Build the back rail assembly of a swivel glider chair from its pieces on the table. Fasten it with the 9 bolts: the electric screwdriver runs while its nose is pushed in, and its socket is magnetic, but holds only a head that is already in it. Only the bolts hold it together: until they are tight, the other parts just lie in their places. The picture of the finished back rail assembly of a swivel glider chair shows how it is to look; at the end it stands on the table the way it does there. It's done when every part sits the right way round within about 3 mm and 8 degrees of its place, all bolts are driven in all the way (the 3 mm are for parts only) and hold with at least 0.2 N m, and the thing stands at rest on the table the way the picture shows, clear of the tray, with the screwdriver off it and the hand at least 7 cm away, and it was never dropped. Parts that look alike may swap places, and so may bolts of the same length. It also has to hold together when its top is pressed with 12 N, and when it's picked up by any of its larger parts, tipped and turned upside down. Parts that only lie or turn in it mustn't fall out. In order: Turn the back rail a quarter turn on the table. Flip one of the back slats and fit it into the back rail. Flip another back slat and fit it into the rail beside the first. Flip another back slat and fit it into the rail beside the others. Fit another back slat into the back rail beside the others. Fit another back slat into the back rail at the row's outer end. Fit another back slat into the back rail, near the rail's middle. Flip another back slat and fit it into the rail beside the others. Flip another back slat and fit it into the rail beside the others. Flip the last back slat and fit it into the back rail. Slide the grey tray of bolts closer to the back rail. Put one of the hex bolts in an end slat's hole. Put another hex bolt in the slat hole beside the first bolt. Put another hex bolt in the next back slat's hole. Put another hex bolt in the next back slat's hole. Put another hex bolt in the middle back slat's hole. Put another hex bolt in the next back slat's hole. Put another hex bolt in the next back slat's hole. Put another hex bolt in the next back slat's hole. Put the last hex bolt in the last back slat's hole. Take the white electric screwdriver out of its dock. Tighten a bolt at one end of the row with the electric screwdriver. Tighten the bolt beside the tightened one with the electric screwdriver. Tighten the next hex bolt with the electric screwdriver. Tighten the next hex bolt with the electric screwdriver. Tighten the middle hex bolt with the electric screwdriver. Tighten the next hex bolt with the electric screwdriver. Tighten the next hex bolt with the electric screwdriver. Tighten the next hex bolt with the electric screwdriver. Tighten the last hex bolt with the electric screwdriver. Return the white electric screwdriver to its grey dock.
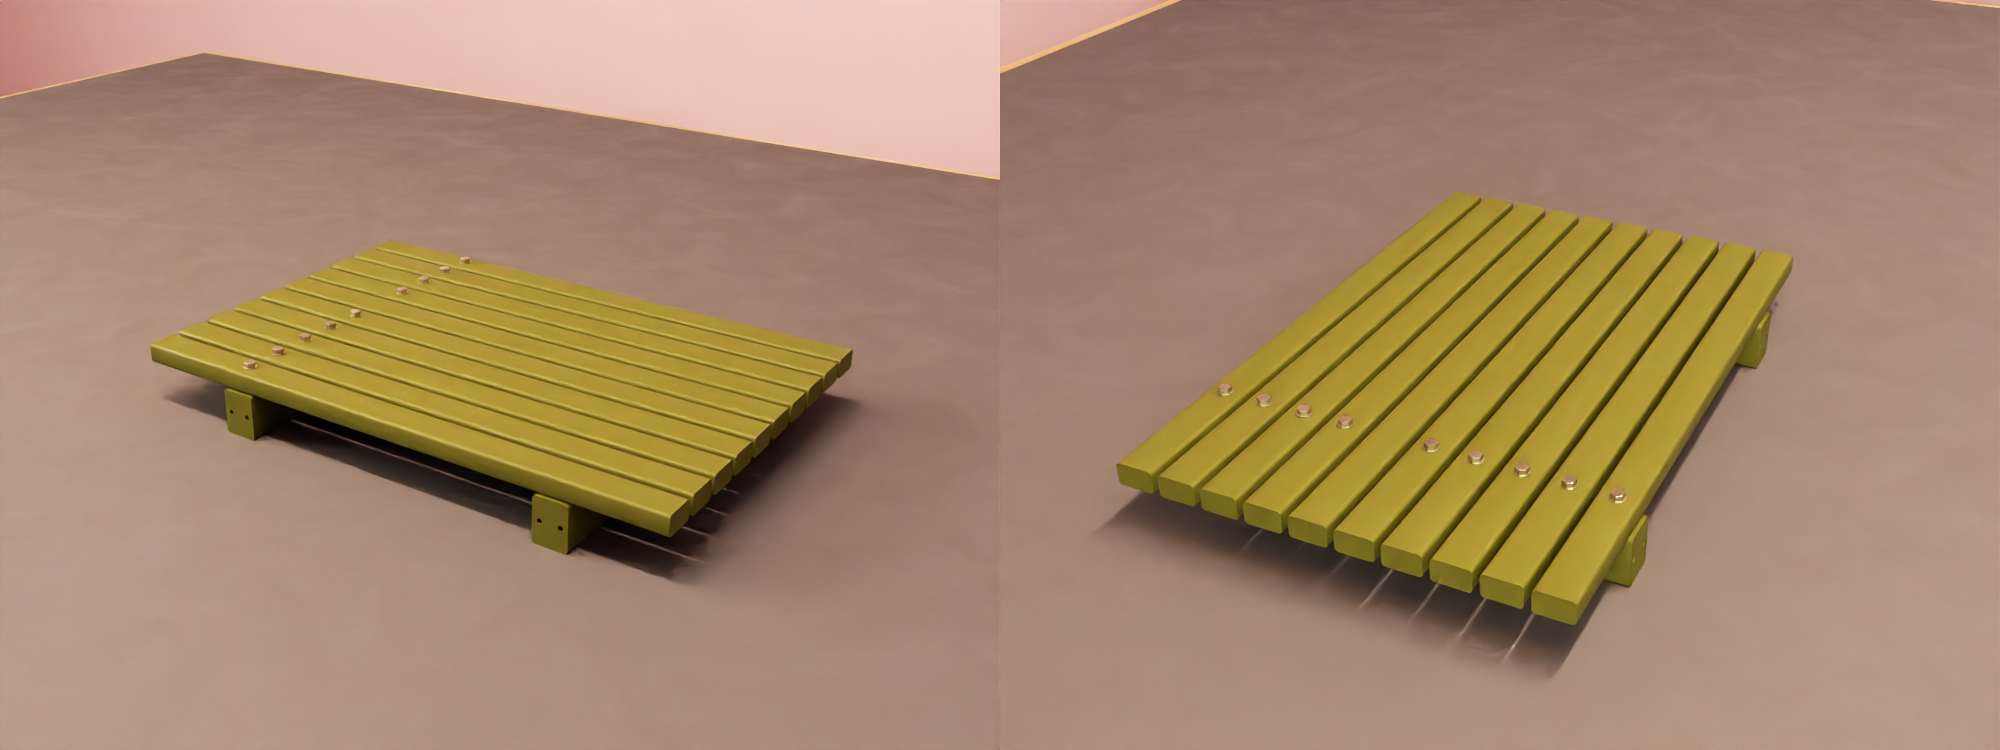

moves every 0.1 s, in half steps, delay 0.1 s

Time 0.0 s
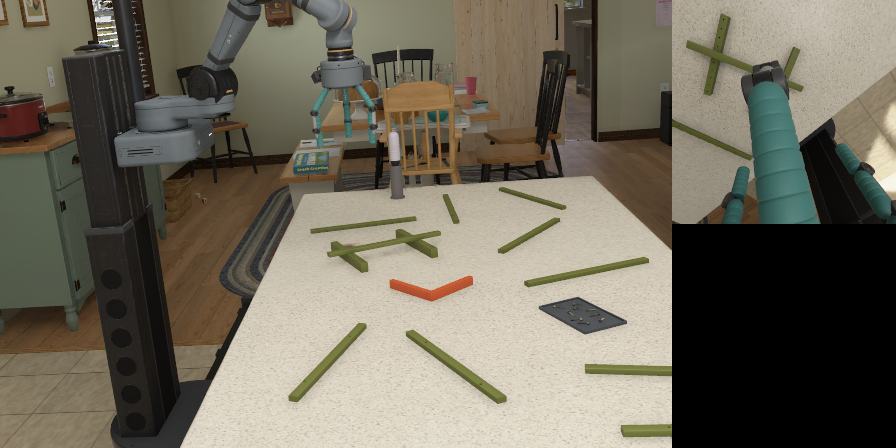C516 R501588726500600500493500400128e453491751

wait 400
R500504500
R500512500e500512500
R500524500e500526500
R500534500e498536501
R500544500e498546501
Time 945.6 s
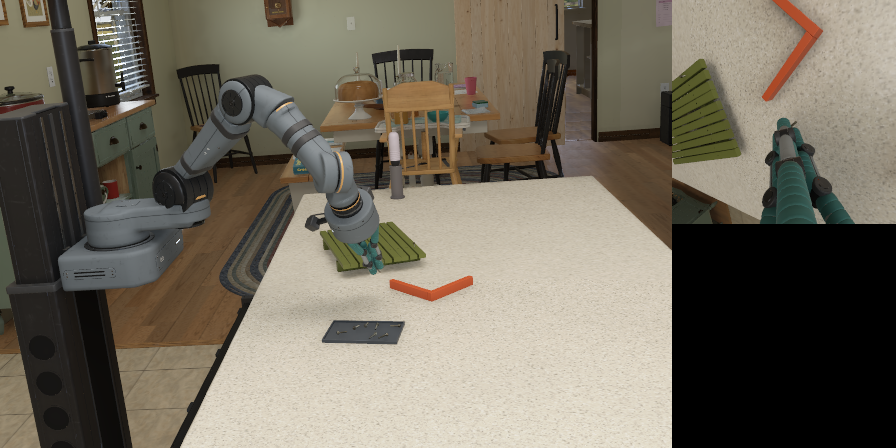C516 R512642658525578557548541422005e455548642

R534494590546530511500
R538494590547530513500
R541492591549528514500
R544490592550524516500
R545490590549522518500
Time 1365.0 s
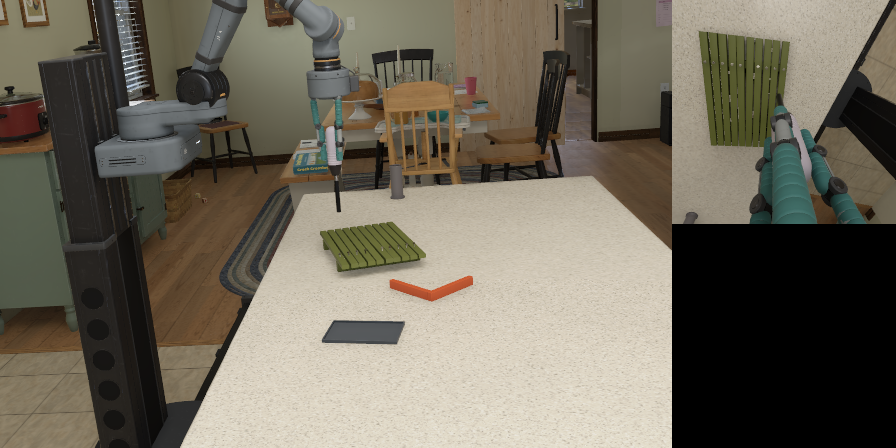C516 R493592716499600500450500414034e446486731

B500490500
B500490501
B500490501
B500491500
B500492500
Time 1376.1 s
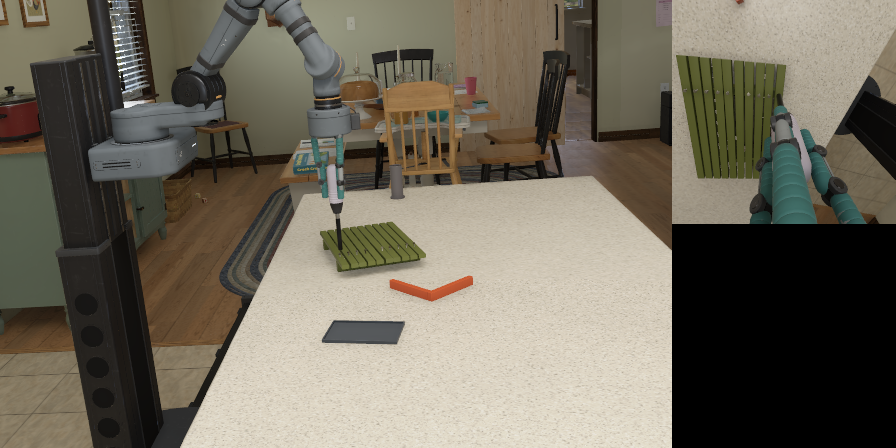C516 R492613706500600500449500414034e457493718

R498504505
R500502504
R497502503
R496502502
R498502501
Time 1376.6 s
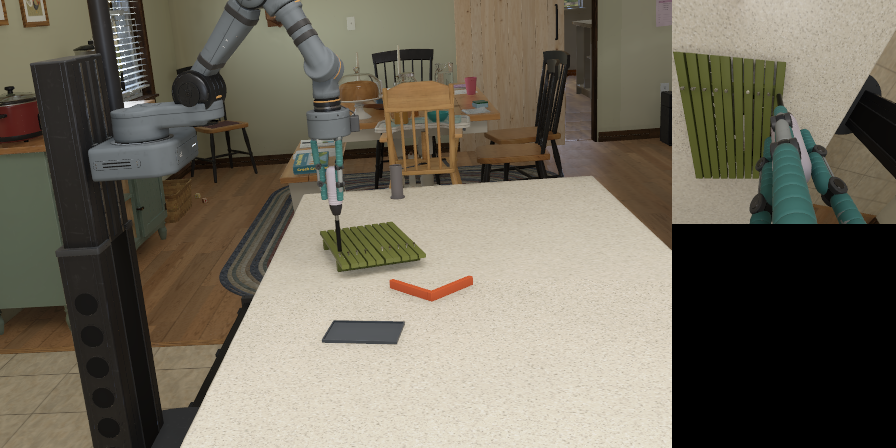C516 R491614707500600500449500414034e457494718

R500502500
R500502500
R500502500
hold
hold
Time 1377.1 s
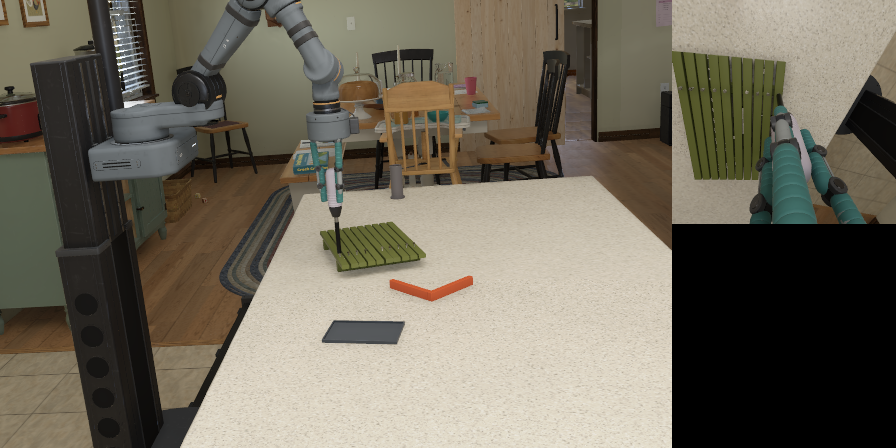C516 R491615707500600500449500414034e458494718

hold
hold
hold
hold
hold
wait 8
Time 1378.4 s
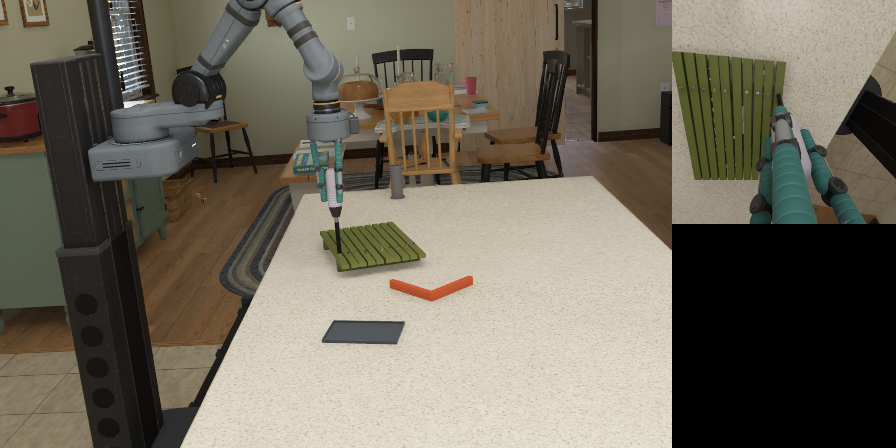C516 R491615707500600500449500414034e458494718

hold
hold
hold
hold
hold
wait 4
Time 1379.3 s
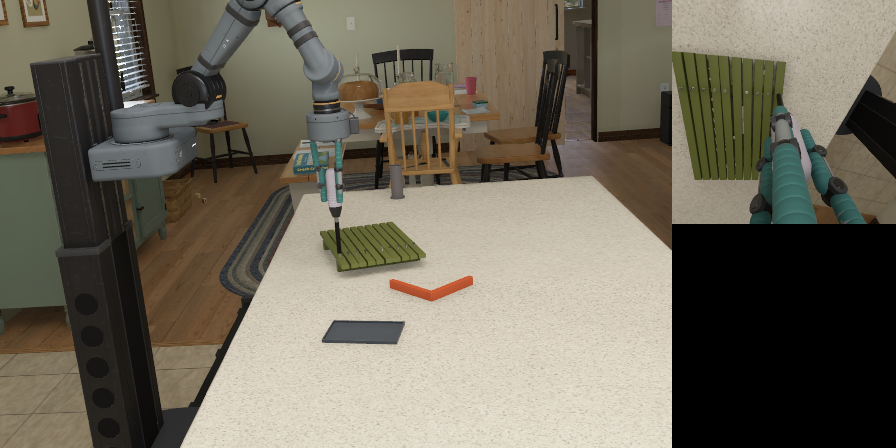C516 R491615707500600500449500414034e458494718

hold
hold
hold
hold
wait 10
R500500500
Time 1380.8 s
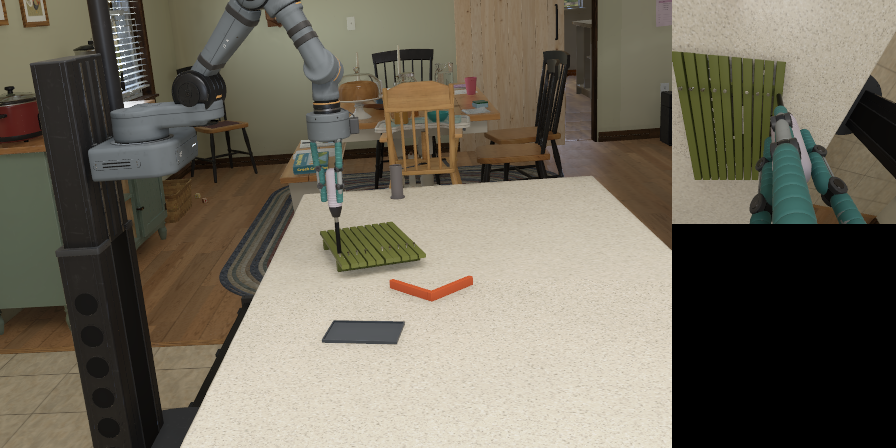C516 R491615707500600500449500414034e458494718

R500502500
R500504500
hold
R500504500
hold
hold
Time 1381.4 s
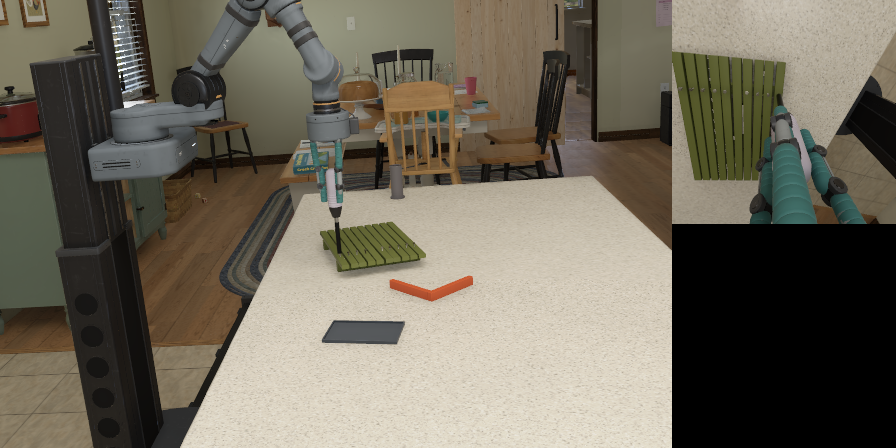C516 R491615707500600500449500414034e458494718

R502502499
hold
hold
hold
hold
hold
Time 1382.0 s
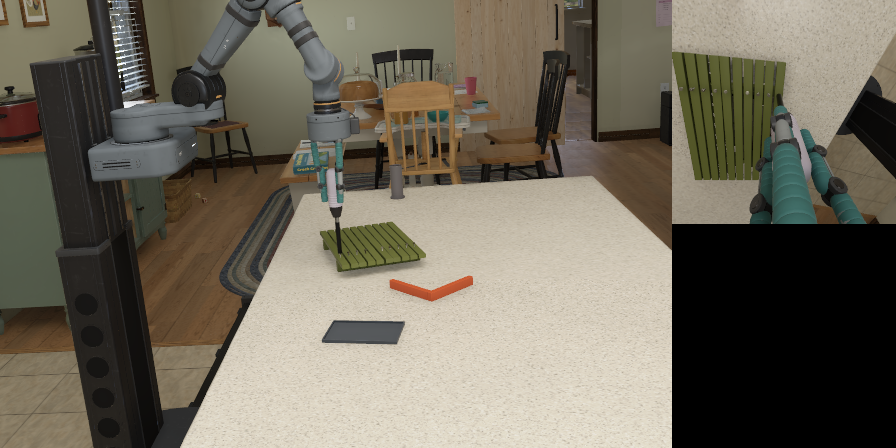C516 R491615707500600500449500414034e458494718

hold
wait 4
R500506500
R500508500
hold
R499508498
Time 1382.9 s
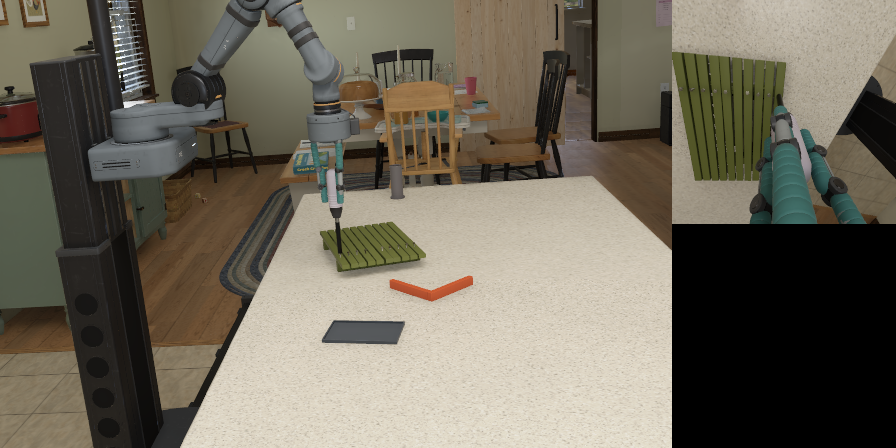C516 R492616707500600500449500414034e458495718

R497508499
R497508499
R498508501
R500508500
R500508500
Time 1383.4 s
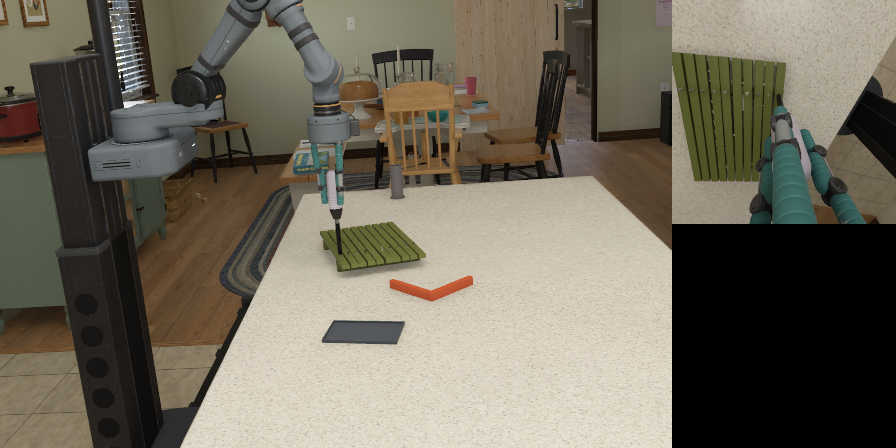C516 R491616707500600500449500414033e459495718

R500508500
R500508500
R500508500
R500508500
R500510500
